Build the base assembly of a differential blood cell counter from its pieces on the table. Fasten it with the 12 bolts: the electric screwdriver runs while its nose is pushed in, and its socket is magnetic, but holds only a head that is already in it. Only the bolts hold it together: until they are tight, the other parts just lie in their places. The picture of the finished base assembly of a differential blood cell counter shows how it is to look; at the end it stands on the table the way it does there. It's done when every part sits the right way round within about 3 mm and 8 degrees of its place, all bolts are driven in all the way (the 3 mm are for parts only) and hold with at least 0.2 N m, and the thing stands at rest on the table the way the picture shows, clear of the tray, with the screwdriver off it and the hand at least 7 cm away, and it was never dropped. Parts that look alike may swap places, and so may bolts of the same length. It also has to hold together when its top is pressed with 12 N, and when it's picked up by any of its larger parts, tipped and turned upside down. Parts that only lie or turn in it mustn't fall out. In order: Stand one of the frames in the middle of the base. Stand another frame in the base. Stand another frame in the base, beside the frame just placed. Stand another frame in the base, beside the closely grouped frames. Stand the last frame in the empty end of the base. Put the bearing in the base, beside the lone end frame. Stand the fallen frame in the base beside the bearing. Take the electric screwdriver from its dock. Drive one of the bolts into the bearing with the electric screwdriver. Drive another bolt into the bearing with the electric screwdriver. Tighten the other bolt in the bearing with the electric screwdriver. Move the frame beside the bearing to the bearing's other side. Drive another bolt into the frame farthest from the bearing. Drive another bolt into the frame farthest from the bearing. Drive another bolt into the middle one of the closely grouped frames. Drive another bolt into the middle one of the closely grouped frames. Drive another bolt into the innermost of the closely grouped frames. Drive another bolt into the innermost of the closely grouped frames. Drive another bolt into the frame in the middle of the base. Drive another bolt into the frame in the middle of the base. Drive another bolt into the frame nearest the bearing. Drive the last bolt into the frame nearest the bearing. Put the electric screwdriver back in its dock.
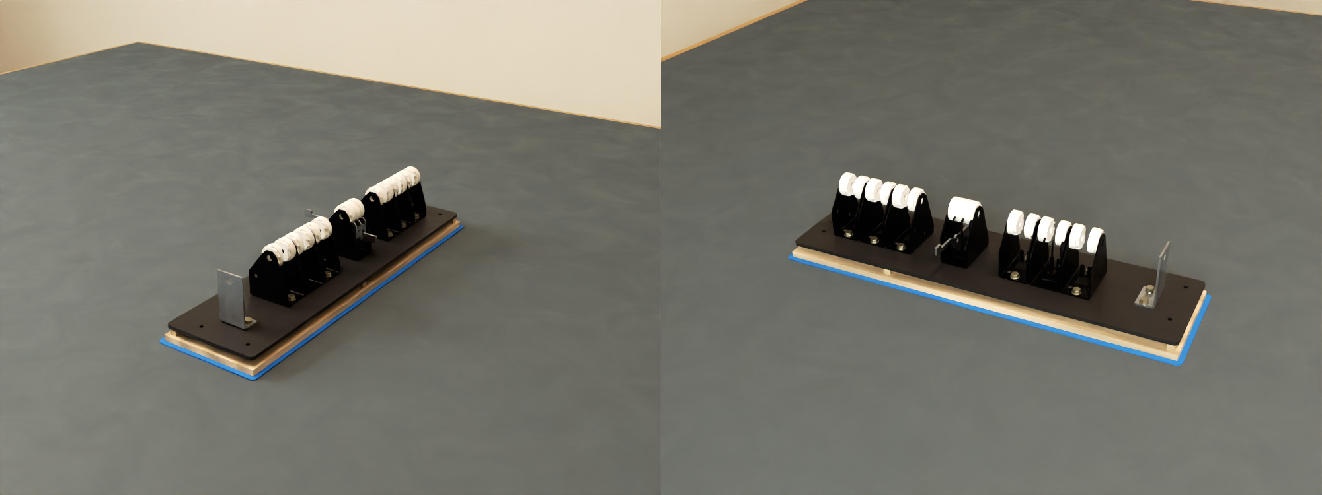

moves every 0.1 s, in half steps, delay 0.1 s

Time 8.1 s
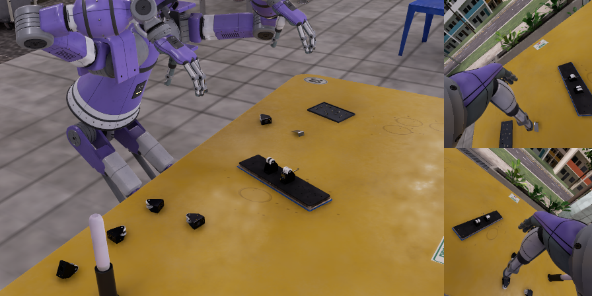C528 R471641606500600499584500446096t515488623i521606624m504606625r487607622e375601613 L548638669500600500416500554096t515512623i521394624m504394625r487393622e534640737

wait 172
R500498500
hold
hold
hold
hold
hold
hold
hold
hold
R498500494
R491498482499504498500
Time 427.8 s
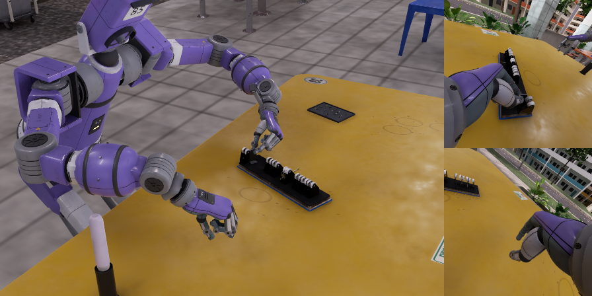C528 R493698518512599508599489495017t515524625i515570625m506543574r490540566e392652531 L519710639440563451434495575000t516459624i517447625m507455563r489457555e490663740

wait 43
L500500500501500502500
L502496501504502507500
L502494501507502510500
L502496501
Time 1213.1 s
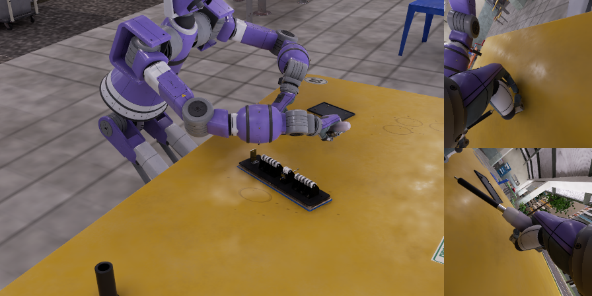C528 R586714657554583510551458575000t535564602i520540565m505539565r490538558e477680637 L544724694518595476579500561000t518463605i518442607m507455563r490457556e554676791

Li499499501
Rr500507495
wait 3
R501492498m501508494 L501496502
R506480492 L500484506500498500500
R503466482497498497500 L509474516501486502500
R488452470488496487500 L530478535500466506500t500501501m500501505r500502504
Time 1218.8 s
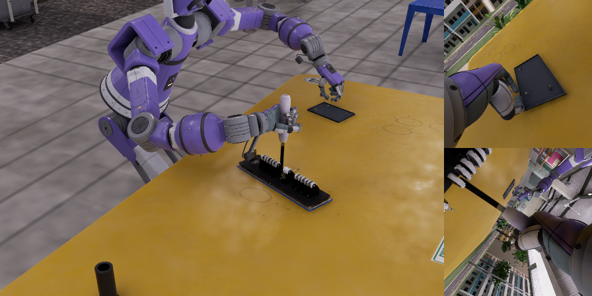C528 R554677618600506495505504600000t535564602i520540565m505539565r490538558e440684623 L595718746500600500426500568001t518465606i518441608m507456574r490460566e539659826

hold
hold
Rr500507494
L497502497500508500500t500501500i500499500
L490508486500528500500
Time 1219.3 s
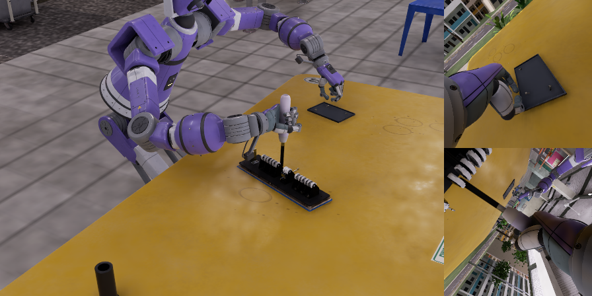C528 R554677618600506495505504600000t535564602i520540565m505539565r490537558e440684623 L595718746500600500427500568001t518465606i518441608m507456574r490460566e539659826

L486516479500540500500
Rr499507495 L488520480500538500500t500501500
Rm501508495 L492522488500526500500
L496520495
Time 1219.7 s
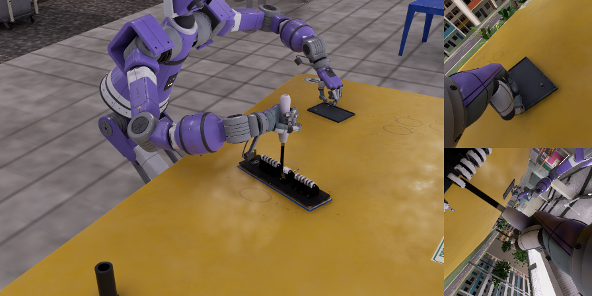C528 R554677618600506495505504600000t535564602i520540565m505539565r490537558e440684623 L592722742500600500447500585003t517466606i518440608m507456574r490460566e540661824

L498514499
hold
hold
hold
hold
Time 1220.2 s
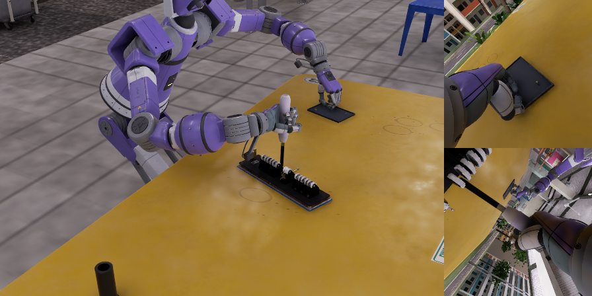C528 R554677618600506495505504600000t535564602i520540565m506539565r490537558e440684623 L592724741500600500448500585003t517466606i518440607m507456574r490460566e541661824

Rm499508495r499507496 Li499499501
hold
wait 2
Lt500499499i500501500
Lt500496499i500503499m500500498r500500498
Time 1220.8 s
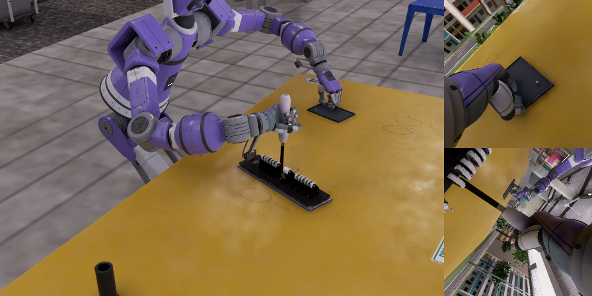C528 R554677618600506495505504600000t535564602i520540565m505539565r490538558e440684623 L592724741500600500448500585003t517466606i518440607m507456574r490460566e541661824

Ri500507493r500507495 Lt501495498i501504498m500500497r500500497
Lm500500497r500500497
Lm500500497r500500497
L500502500t500498500i500501500m500500497r500500497
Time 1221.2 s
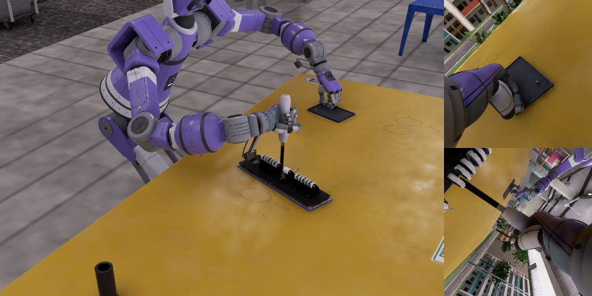C528 R554677618600506495505504600000t535564602i520540565m505539565r490538558e440684623 L592724741500600500448500585000t518462604i519444605m507456571r490460562e541662824

Li500501500m500500497r500500497
Rm501508495 L500500500i500502500m500500497r500499497
Lt500498500m500500497r500499497
Li500502500m500500497r500499497
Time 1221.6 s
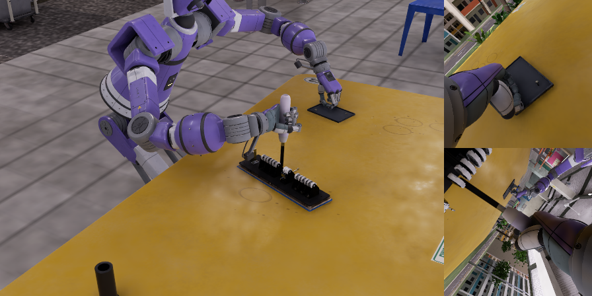C528 R554677618600506495505504600000t535564602i520540565m506539565r490538558e440684623 L592724741500600500448500585000t518460605i519446605m507456567r490459558e541662824

Lt500498499m500500497r500499498
Ri501506493 Lt500498499i500502500
Rm500508494 Lt500501501i500499502m500499498r500499499
Lt500503502i500498502m500500503r500500503
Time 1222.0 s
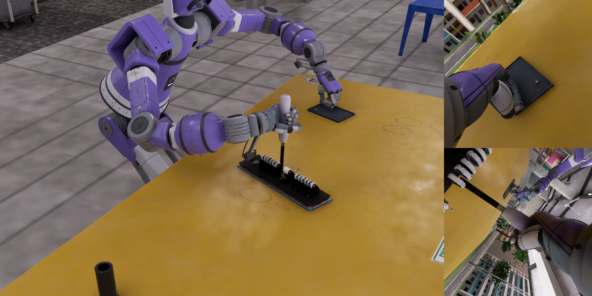C528 R554677618600506495505504600000t535564602i520540565m506539565r490538558e440684623 L592724741500600500448500585000t518460605i519446606m507456563r490457556e541662824

Lm500500506r500501505
Li499497501m500500507r500501506
Rm499508494r499507495 Lt500502500i499496501m499500506r500501506
Lt500501501i499498502m499500502r500501505
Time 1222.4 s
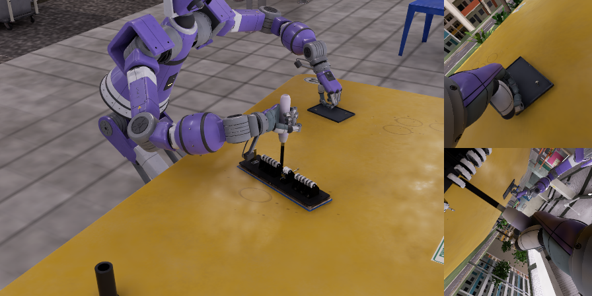C528 R554677618600506495505504600000t535564602i520540565m505539565r490538558e440684623 L592724741500600500448500585000t518463606i519443607m506456571r490459564e540661824

L501502502m500500502
Lt500499500i500499501m500500503
Lt500496498i500502499m500500501r500500499
Lt500495497i501504498m500500497r500500497
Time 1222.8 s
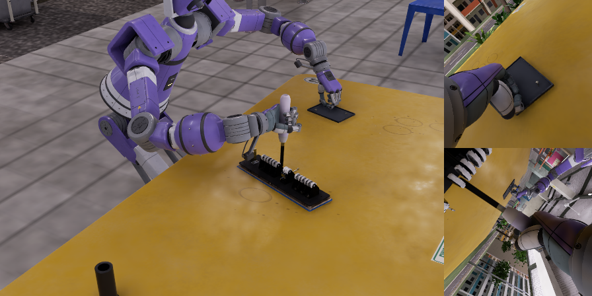C528 R554677618600506495505504600000t535564602i520540565m505539565r490538558e440684623 L592724742500600500448500585000t518461605i519444607m506456573r490460565e540661824

Lt500496498m500500497
Rm500508495 Lm500500497r500500497
Lm500500497r500500497
Lt500498499m500500497
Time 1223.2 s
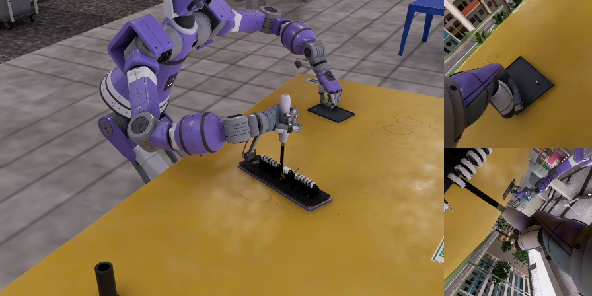C528 R554677618600506495505504600000t535564602i520540565m505539565r490538558e440684623 L592724742500600500448500585000t518459605i519446606m506456568r490459561e540661824

Lm500500497r500500497
Lm500500497
Lm500500497r500499497
Lm500500497
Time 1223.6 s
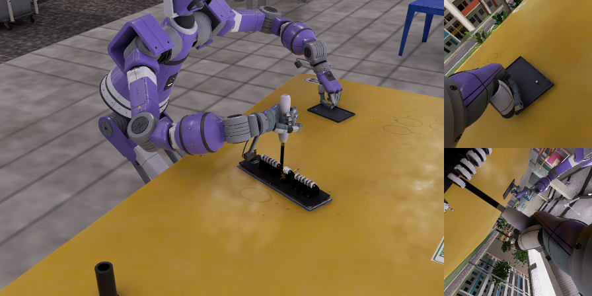C528 R554677618600506495505504600000t535564602i520540565m505539565r490538558e440684623 L592724742500600500448500585000t518459605i519446606m506456565r490459558e540661824

Rm501508494 Lm500499498r500499498
Lr500499498
Lm500499499
Lr500499499
Ri501506493
